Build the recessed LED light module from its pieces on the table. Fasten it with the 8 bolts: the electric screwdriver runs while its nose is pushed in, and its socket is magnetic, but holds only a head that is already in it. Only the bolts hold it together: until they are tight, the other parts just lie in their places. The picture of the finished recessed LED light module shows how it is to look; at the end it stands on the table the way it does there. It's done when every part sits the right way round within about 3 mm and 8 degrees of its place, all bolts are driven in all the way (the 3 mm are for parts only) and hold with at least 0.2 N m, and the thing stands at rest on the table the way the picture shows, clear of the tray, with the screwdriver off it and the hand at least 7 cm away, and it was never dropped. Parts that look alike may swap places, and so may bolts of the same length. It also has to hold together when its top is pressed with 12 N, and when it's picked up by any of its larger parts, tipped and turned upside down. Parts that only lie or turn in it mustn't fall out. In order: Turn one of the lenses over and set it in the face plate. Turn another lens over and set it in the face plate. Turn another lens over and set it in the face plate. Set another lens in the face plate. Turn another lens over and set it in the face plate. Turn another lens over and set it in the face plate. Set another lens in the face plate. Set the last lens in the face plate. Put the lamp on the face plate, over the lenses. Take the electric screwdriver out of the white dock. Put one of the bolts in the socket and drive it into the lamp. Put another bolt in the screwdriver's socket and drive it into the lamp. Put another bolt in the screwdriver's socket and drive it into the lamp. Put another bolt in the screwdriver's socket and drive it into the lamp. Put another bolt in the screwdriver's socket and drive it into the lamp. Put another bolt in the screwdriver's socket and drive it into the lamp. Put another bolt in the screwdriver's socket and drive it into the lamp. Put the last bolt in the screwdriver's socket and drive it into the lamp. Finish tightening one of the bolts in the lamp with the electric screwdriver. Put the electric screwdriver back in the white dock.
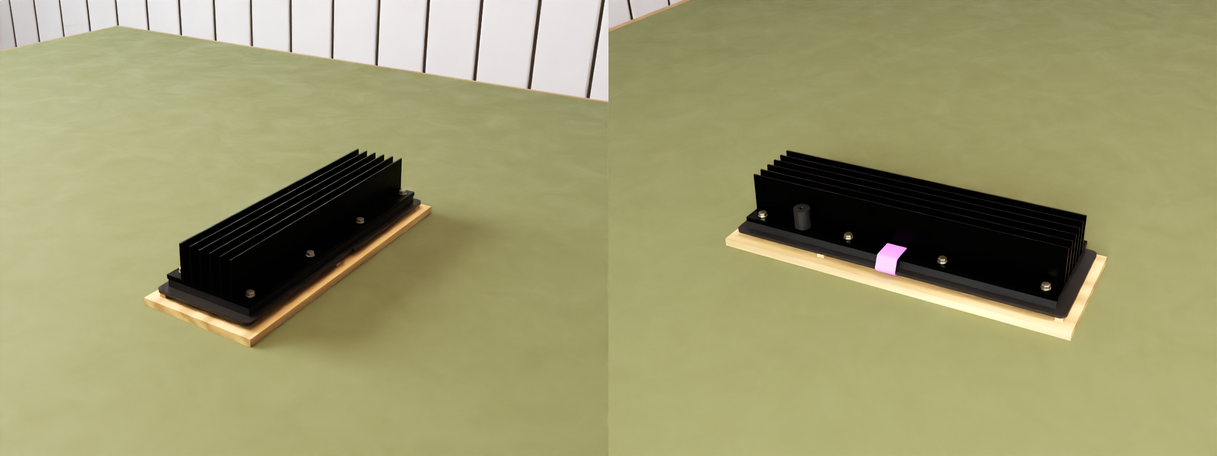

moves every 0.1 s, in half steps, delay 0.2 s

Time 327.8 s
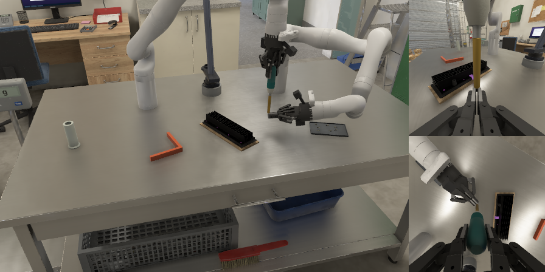C533 R562630561500600502419501441031e486547582 L565676561403518517518500598002e678617602

hold
hold
Re505492524
Re505492524 L500500500501500502514
R500500500 L500498500501500502512
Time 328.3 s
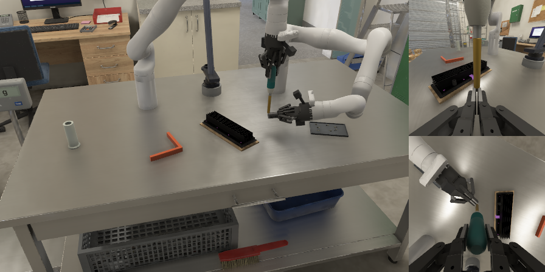C533 R562630561500600501418501443031e487546583 L565676561403519517518500598002e678617602

hold
hold
hold
R500492500
R500488500
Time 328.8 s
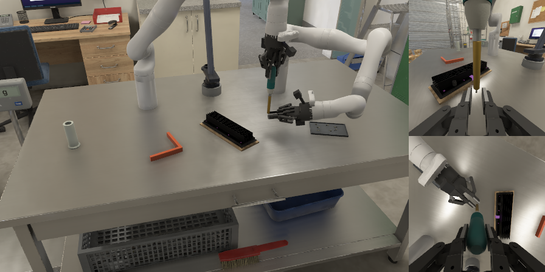C533 R562631561500600501418500443031e488546585 L565676561403518517518499598018e678617602

R500484500
R500486500
R500490500
hold
hold
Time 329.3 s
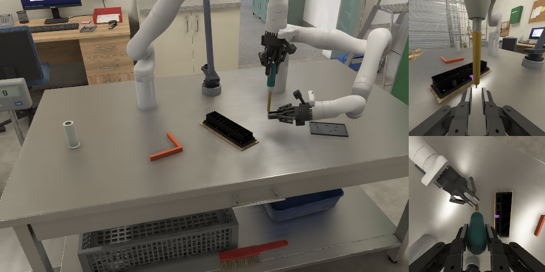C533 R562628561500600501418500443031e488545586 L565676561403518517518499598018e678617602

hold
hold
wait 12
R497492499500502500500 L508500498
R494484496 L518496496499500498500
R480486481500504500500 L538496486498498490500
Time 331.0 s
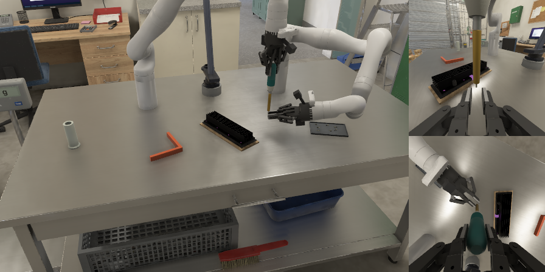C533 R562628561500600501418500443031e488545586 L565676561403518518518499598018e678617602

R461500461500508500500 L560496476496494478500
R445514440502512499500 L581500466495490462500
R441518433502514499500 L593504458495488452492
R443522432500514500500 L599508457494486445500
R447532441500512500500 L604514462494484441500
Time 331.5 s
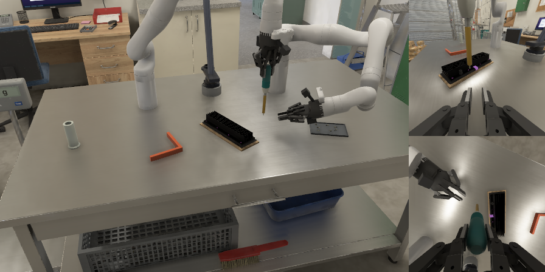C533 R553628552500600501414501449031e480542582 L580676556408537512512499599018e677598607

R460532457 L602512476498486439500
R479528479500504500500 L603512493499486438500
R496518495 L606508509499484438500
R500508500 L606506523501484437500
L601506536504486438500
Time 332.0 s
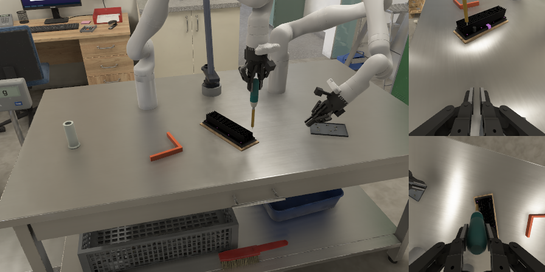C533 R543635541501600502410501455031e475541578 L604679549434575501500499600010e667571610

R501498502 L596510548505486440500
L591512552506486442500
L580512551506488448500
L556514538505492464500
L526520521502496481500
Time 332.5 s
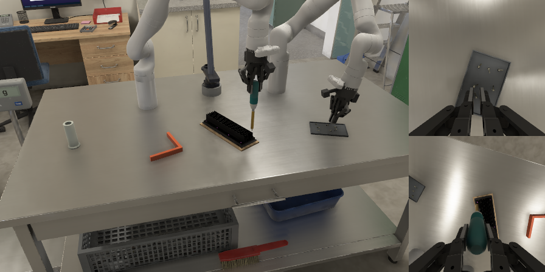C533 R543636541500600502410501456031e476542578 L631681559482598498486500599010e644545614

L503520507
hold
L499504503
hold
hold
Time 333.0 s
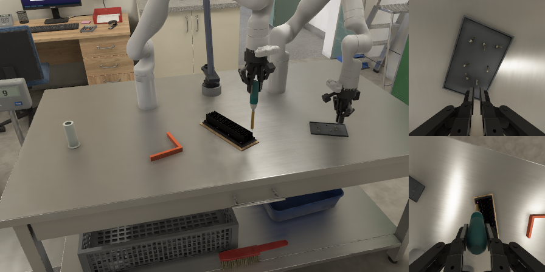C533 R543636541500600501410501456031e476542578 L638685564499600499482500598010e636542611

hold
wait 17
R502504499 L500502500502498499500
R501512497 L500504500502496499500
R501524497 L500508500500492500500
R502530495 L501512502499486498500
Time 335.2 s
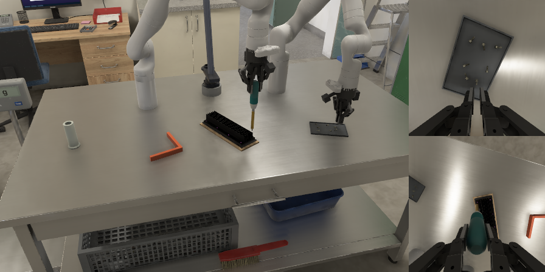C533 R544637541501600501410501456031e476542578 L638685564499600500482500598010e635542611

R501526497 L499514503502486499500
R499518498 L498516501502486499500
R500510500 L500518500500490500500
R500508500 L498518501
L500514500
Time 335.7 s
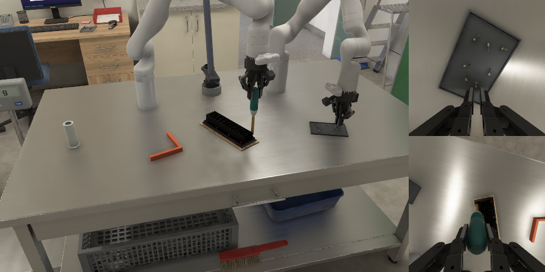C533 R544643540500600501410501456031e477543576 L638688564500600501471499596010e634543608

L500508500
R500498500
L501504502500500500495
L501504502500500500495
L501504502500500500495
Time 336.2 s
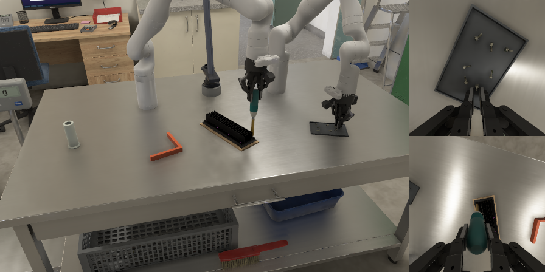C533 R544644540500600501410501456031e477543576 L638691564499600500470500595010e635544606

L499504503
hold
hold
hold
hold
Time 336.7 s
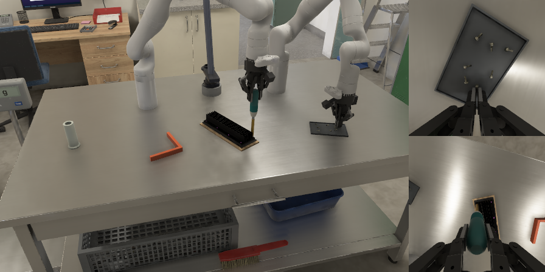C533 R544644540500600501410501456031e477543576 L638691564500600500470500595002e635544606

hold
hold
hold
hold
hold
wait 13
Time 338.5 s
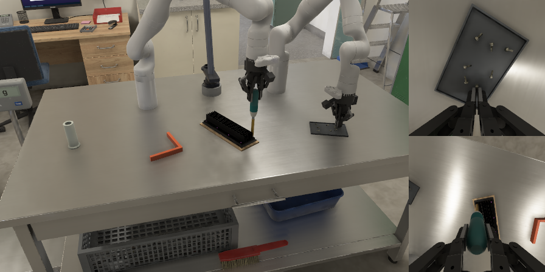C533 R544644540500600501410501456031e477543576 L638691564500600500470500595002e635544606

hold
hold
hold
hold
hold
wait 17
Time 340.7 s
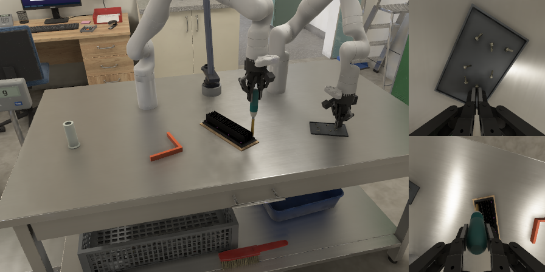C533 R544644540500600501410501456031e477543576 L638691564500600500470500595002e635544606

hold
hold
hold
hold
hold
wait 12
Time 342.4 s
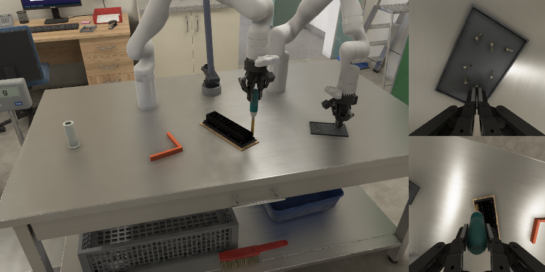C533 R544644540500600501410501456031e477543576 L638691564500600500470500595002e635544606

hold
hold
hold
hold
hold
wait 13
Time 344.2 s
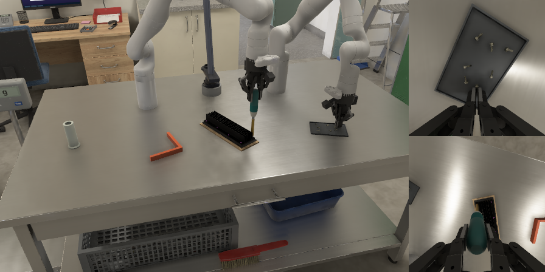C533 R544644540500600501410501456031e477543576 L638691564500600500470500595002e635544606

hold
hold
hold
hold
hold
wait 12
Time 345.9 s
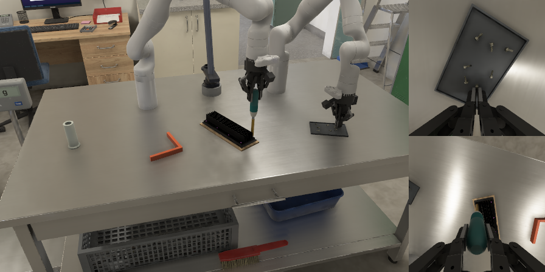C533 R544644540500600501410501456031e477543576 L638691564500600500470500595002e635544606

hold
L499502503
R500500500 L496494502
R500502500 L490482502501500502500
L466472498498504510500
L436472501493508519500
L411476505493512528500
L400478503492512530500
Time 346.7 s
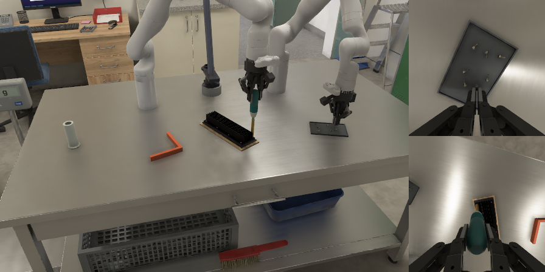C533 R544645540500600501410501456031e477544576 L633687564495600499471500596002e635543609

L393482502492514535500
L391486503492514535500
L393486502495514536500
L389486504495514536500
L392486505495514536500
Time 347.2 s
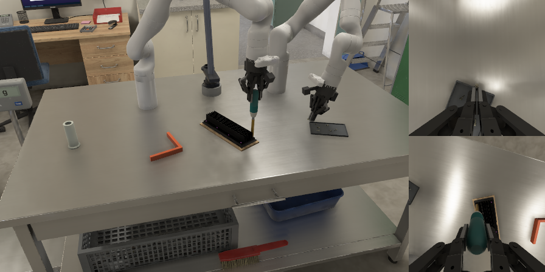C533 R544645540500600501410501456031e477543576 L603682565465593495485500599002e647546616

L391486503496514537500
L393486502497514537500
L392486505499514536500
L392486505499514536500
L392486505499514536500
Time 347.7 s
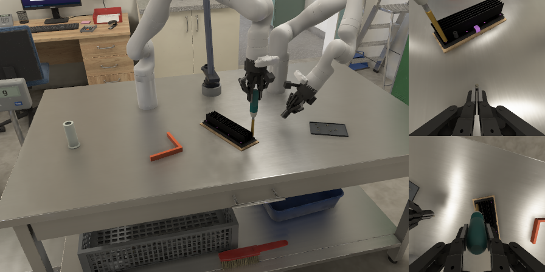C533 R544645540500600501410501456031e477543576 L575678566438578499497500600002e660560612

L393484504501514535500
L392484505501514535500
L393486504504512536500
L393486504504512536500
L393488504504514536500
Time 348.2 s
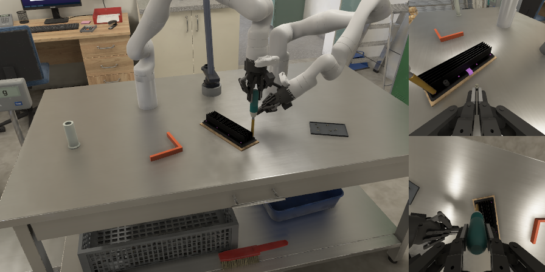C533 R544645540500600501410501456031e477543576 L550674567419558507509500600002e666580601

L395490503505514533500
L405498505506512531500
L418504504504510527500
L451516504503506516500
L480518501
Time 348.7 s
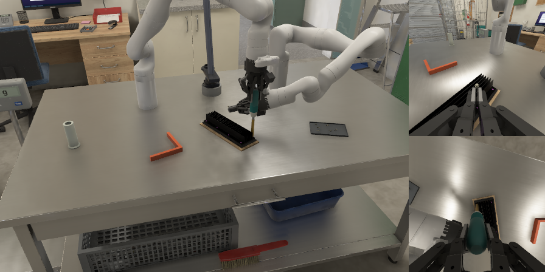C533 R544645540500600501410501456031e477543576 L523672568407532520521499598002e663611584

L497514499501498502500
R500500500
L502502499
hold
hold
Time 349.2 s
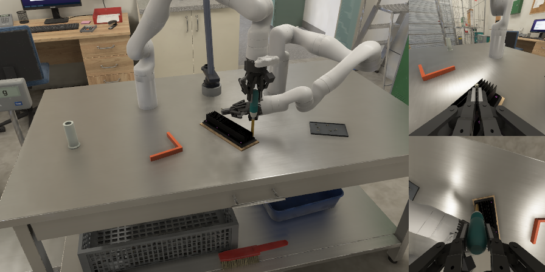C533 R544645540500600501410501456031e477543576 L518675569406526522523500597002e660623580

hold
Re513496518 Le509530509
hold
hold
L498498501
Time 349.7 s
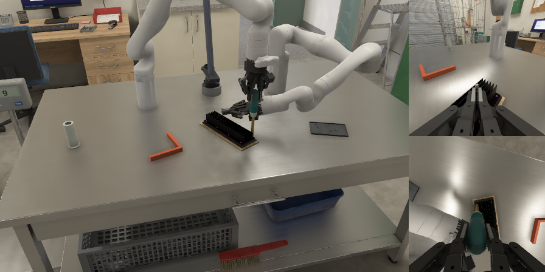C533 R544645540500600502410501456031e478543577 L519675569406526522522499597002e661625581

R500500500
R500502500
hold
hold
hold
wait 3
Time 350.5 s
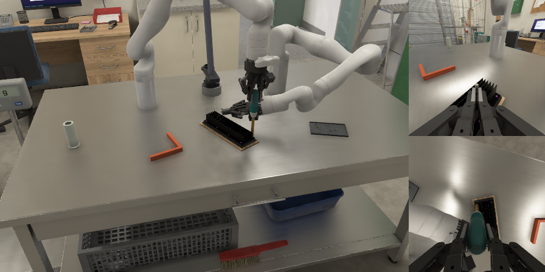C533 R544645540500600501410501456031e479543579 L518675569406526522522500597002e661627582

hold
hold
R500504500
R500510500
R500514500
R500514500
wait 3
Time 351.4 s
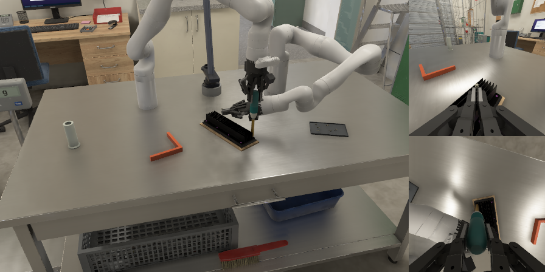C533 R544646540500600501410501456031e479543578 L518675569406526522522500597002e661627582

hold
hold
hold
hold
R500510500
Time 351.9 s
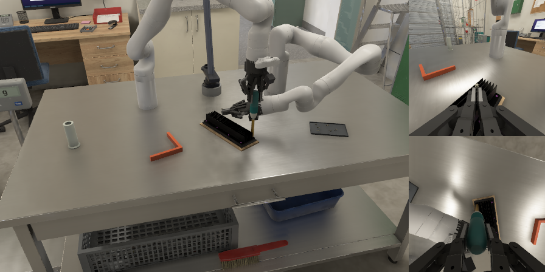C533 R544646540500600501410501456031e479543578 L518675569406526522522500597002e661627582

hold
hold
R498510501
hold
R500510500
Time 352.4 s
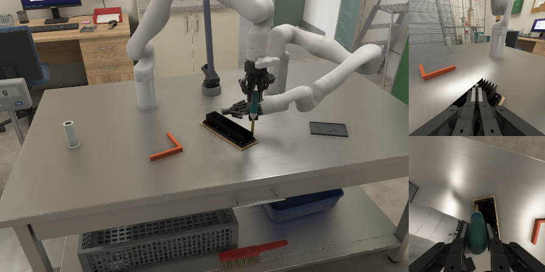C533 R544646540500600501410501456031e479543578 L518675569406526522522500597002e661627582

R500508500
R500506500
R498500501
R500498500
hold
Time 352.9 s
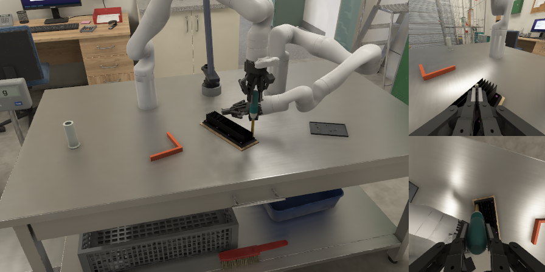C533 R544646540500600501410501456031e479543578 L518675569406526522522500597002e661627582

hold
hold
hold
Re506500508
hold
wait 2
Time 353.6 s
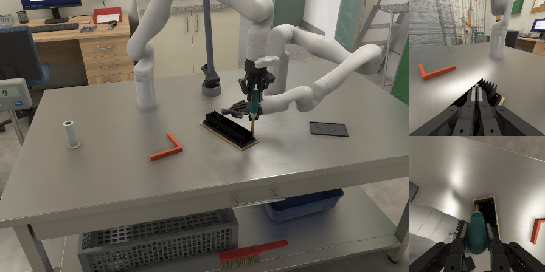C533 R544645540500600502410501456031e480543579 L518675569406526522522500597002e661627582

hold
R500508500
R500514500
R500514500
hold
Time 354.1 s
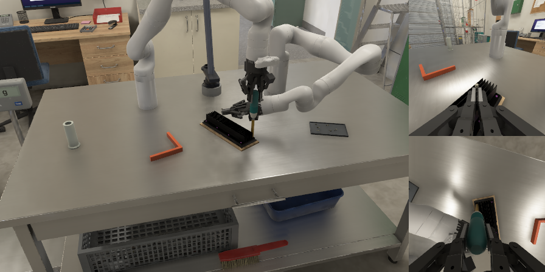C533 R544646540500600501410501456031e480543580 L518675569406526522522500597002e661627582

R500510500
hold
hold
hold
R500510500
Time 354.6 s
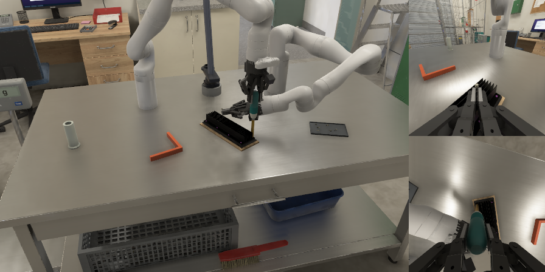C533 R544646540500600501410501456031e480543579 L518675569406526522522500597002e661627582

hold
R500506500
R500502500
R500500500
R500498500
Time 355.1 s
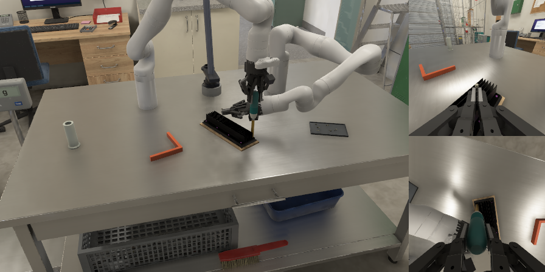C533 R544646540500600501410501456031e480543579 L518675569406526522522500597002e661627582

hold
hold
hold
hold
hold
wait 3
